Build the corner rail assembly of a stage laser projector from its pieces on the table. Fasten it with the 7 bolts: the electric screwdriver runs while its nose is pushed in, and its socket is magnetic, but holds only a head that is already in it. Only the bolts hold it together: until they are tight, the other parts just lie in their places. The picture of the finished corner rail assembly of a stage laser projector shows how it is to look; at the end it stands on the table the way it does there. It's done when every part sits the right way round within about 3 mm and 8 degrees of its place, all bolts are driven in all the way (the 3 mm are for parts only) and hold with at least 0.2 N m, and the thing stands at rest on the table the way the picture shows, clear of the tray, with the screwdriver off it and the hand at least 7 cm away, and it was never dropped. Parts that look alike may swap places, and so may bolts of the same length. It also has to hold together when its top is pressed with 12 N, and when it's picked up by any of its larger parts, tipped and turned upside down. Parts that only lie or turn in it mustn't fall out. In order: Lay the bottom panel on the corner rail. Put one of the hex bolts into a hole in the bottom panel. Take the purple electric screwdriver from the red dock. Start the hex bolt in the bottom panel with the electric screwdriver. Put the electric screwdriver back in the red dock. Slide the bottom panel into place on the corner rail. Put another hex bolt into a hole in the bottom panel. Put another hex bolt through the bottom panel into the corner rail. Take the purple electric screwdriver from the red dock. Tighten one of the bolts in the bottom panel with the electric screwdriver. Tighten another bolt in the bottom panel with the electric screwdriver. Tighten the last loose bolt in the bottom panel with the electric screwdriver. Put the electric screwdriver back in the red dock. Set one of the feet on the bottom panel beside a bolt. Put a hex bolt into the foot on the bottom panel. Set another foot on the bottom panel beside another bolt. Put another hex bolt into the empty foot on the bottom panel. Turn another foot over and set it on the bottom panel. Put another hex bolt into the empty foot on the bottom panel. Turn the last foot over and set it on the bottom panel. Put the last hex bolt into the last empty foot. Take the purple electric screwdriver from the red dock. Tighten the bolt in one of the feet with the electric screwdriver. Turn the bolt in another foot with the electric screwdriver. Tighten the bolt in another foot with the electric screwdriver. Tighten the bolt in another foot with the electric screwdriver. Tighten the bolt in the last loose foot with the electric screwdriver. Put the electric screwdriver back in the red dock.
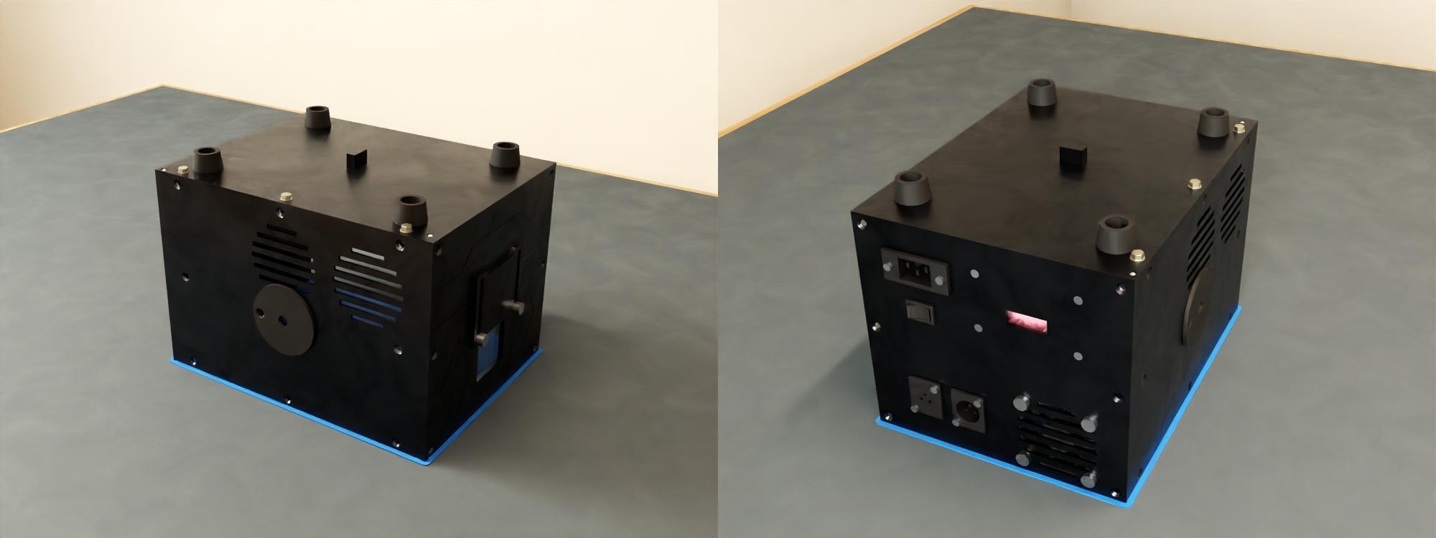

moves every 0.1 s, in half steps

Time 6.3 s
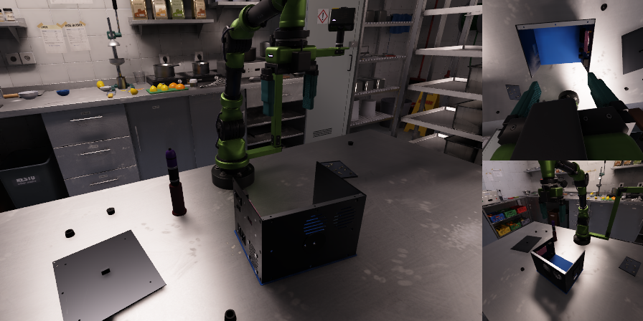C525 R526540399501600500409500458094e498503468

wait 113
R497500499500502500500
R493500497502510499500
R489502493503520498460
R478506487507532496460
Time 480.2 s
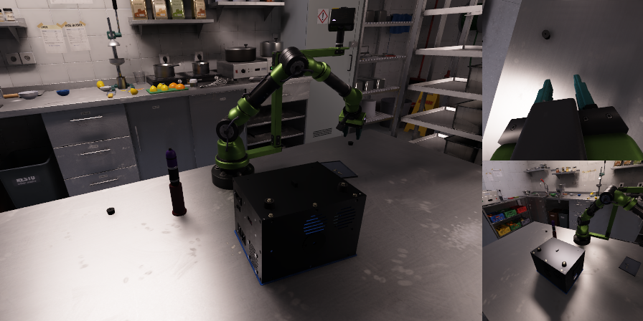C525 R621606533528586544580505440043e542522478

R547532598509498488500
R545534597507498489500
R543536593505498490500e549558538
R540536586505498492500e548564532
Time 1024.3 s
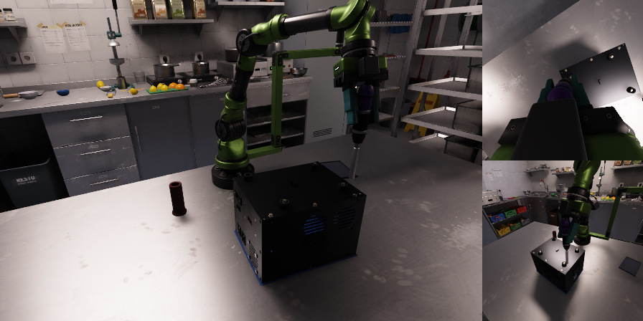C525 R563546388504591459400500491034e509506468

R472506496
R476508496
R487508498
R496506500
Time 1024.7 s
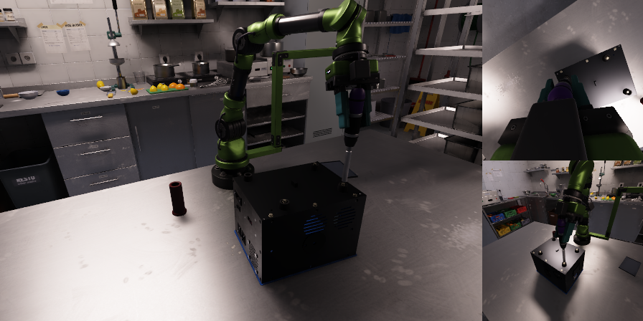C525 R559547387504591459400501491034e507505469

R497504499
R500500500
hold
hold
hold
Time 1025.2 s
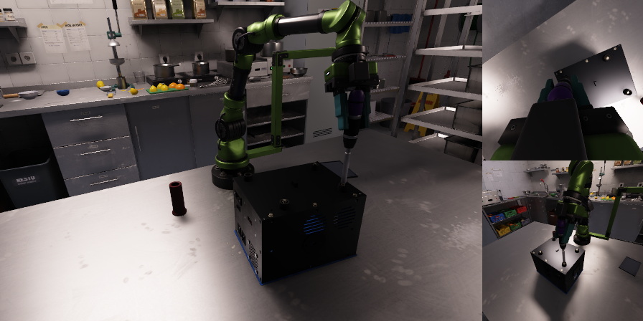C525 R559548387504591459400500491034e507505469

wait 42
R500500500
hold
R500502500
R500502500
R500502500
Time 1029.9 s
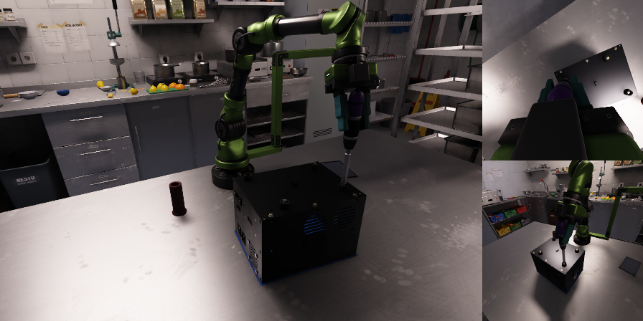C525 R559549387504591459400500491034e507505469

R500502500
hold
hold
hold
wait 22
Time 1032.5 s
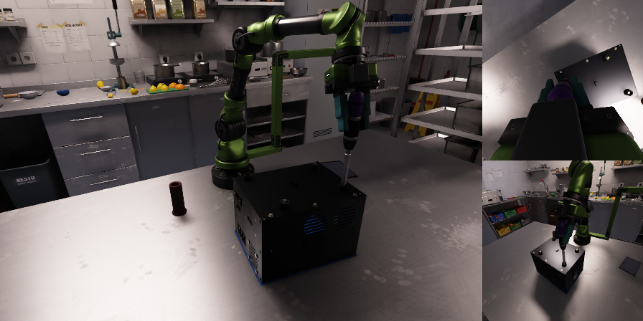C525 R559549387504591459400501491034e507505469

hold
hold
hold
hold
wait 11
